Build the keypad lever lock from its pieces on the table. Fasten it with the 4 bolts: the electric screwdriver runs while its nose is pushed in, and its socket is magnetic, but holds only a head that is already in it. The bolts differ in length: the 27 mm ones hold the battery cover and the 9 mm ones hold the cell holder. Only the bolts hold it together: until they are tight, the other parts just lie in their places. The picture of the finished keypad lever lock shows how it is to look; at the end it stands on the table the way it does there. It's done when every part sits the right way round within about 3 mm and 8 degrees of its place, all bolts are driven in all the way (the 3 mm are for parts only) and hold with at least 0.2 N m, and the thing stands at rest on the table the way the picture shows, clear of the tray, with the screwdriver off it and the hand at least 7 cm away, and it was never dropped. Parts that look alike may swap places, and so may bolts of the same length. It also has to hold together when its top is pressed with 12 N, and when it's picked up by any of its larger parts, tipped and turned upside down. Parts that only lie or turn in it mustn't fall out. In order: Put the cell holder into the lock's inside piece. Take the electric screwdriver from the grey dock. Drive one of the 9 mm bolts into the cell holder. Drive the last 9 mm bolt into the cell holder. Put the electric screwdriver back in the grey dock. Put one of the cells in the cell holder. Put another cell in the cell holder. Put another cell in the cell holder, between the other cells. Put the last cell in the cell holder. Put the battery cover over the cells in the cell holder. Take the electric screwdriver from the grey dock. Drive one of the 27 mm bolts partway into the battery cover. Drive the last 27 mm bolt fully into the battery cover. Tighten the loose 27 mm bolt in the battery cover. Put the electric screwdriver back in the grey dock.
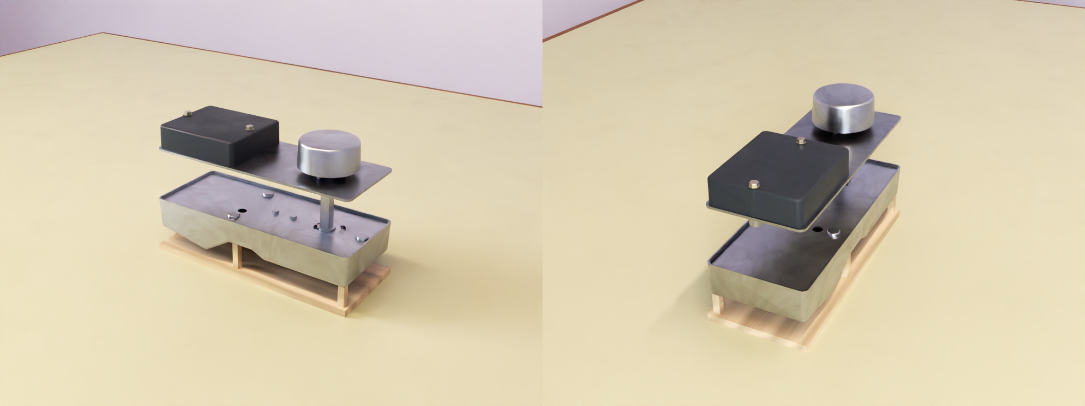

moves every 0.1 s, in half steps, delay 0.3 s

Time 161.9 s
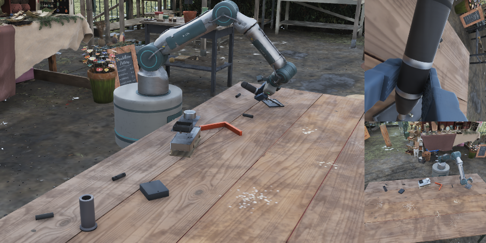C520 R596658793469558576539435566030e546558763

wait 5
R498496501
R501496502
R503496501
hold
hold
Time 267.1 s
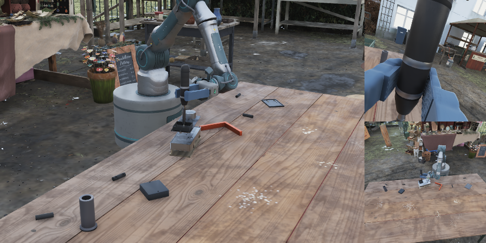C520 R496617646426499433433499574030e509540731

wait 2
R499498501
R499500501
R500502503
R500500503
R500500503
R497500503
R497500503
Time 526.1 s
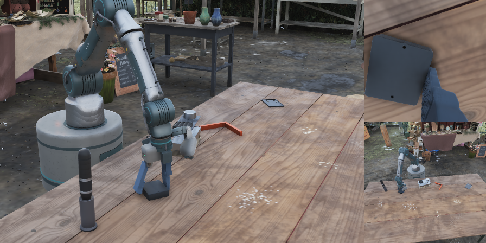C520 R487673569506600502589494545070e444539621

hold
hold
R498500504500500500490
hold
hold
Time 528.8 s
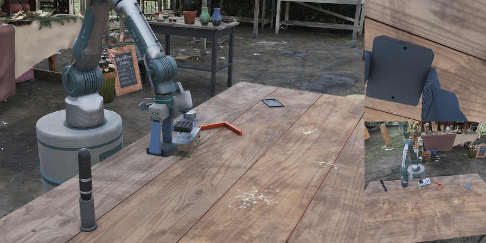C520 R489645594506600500537498593068e432520647

R501478543498462502500
R500478542498462502500
R501480542500460500500
R502480542498460500500
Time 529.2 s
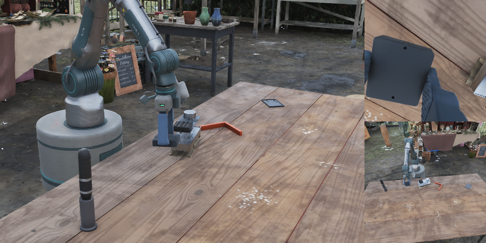C520 R490641602506600500511499599068e430517653

R505480544498462500500
R506480545498462502500
R503482544500462502500
R502482542500462500500
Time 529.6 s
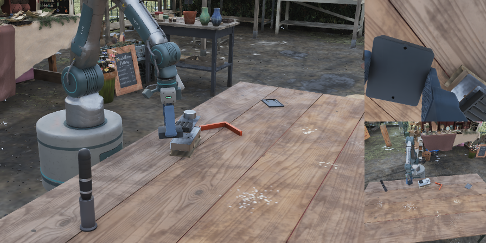C520 R490637611505600500483501598068e427516659

R502484541500462500500
R501488542499460502500
R501490541499460502500
R502492542499462502500
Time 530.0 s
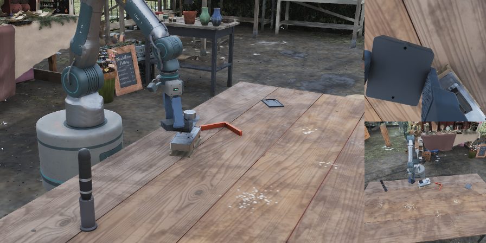C520 R492633620504600500454502589068e424514663

R502492541502462501500
R502494541500462503500
R502496541500462503500
R501500543501462504500
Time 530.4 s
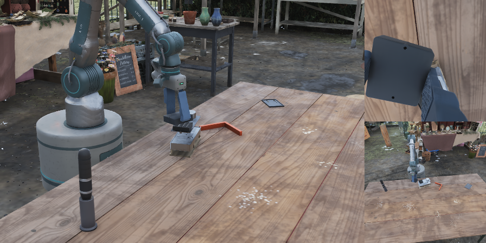C520 R492632627503600500434502575068e422513666

R499502544502462503500
R500506542503462505500
R500508542503462505500
R502516539503464505500
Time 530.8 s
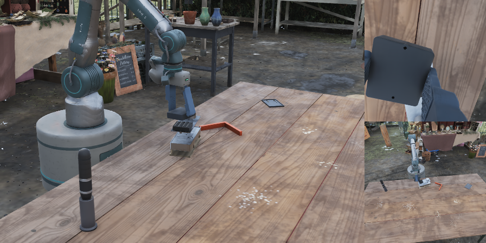C520 R493632636500600501416499554068e422513668

R501524537502468505500
R499532526501478504500
R498538513
R499532502502498499500
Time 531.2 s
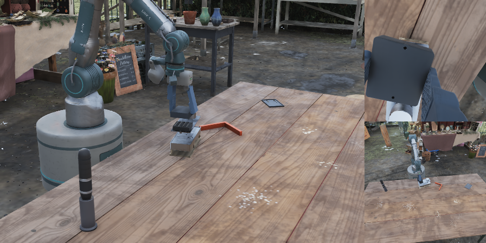C520 R493635644496600502405495530068e425514669

hold
hold
hold
hold
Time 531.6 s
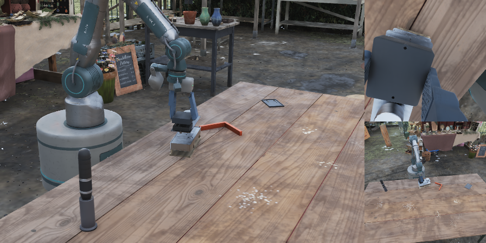C520 R494642646494600503403494523068e429515668

hold
hold
hold
hold
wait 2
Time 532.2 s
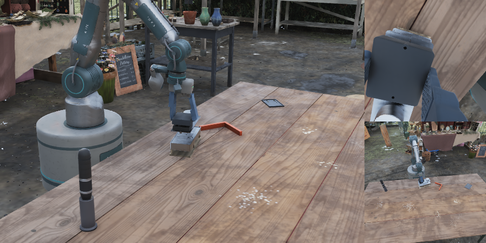C520 R494642646494600503403494524068e429515668

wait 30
R495500497504500499500
R494502493509500495500
R495504491513502494500
R498504492511502495500
R498506494508500498500
R499508496
R500506500
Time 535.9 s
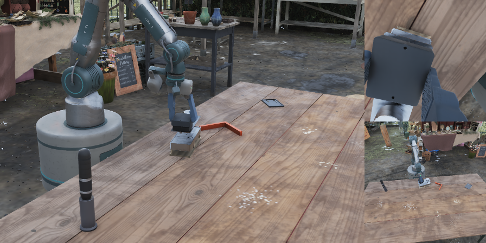C520 R493643645497599510403495524068e429515666

hold
hold
hold
hold
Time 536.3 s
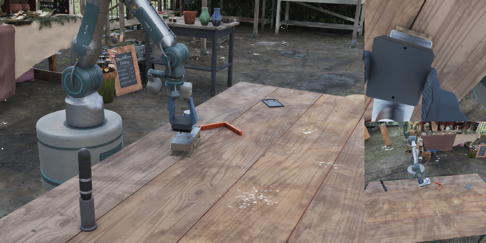C520 R493645644497599512403495523068e431516665

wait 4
R496498501501502498500
R494498502
hold
R499498502498500501500
R499500502494500502500
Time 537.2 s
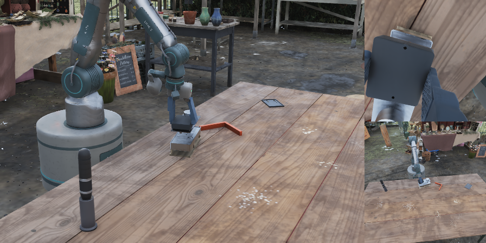C520 R493645644498599512403495524068e430515665

R499500502492500502500
R499500502490500503500
R499500502490500503500
R499502502492500502500
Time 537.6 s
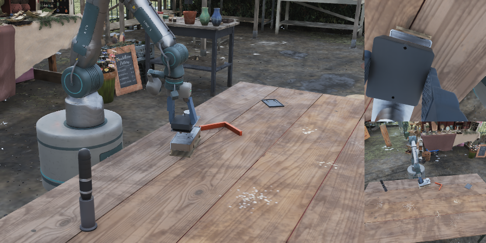C520 R493645645498599510403495524068e430515666

R499506502494500502500
R498498501500500500500
hold
hold
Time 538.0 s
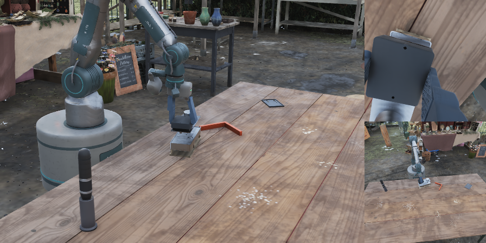C520 R493645645497600505403496525068e430515667

hold
R498498501
hold
hold
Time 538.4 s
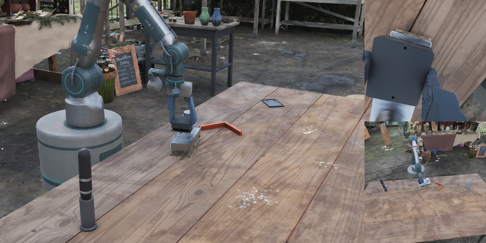C520 R493645645497600505403496525068e430515667

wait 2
R498500501502498499500
R499502502501498502500
R497504503497500503500
hold
R498498501502500499500
hold
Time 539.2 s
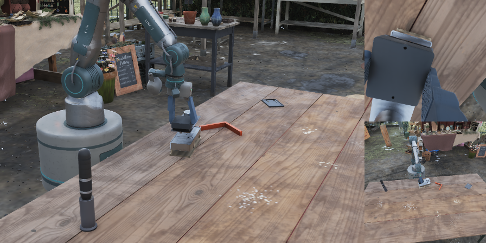C520 R493645645496600505403495524068e430515667

hold
hold
hold
hold
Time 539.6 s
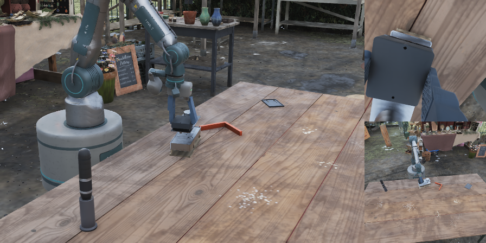C520 R493645645496600506403495524068e430515666

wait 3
R498500501498500501500
R499502502496500501500
R499504502494500502500
R499506502
R498498501502500499500
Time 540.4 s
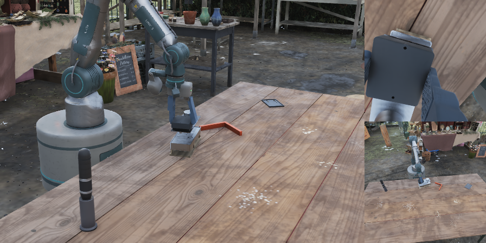C520 R493645645497600505403496524068e430515667

hold
hold
hold
hold
